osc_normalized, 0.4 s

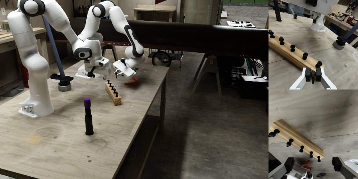R 342 -76 936, 3 17 -98, -99 15 0, 80. L 398 130 896, -53 -79 -31, -85 45 29, 11. Camera 1007 -1458 1511, -26 88 -40, 96 29 2

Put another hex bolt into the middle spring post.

[0.000, 0.000, 0.000, 0.000, 0.000, 0.000, -1.00, 0.063, -0.374, 0.063, -0.324, -0.078, -0.294, 1.00]
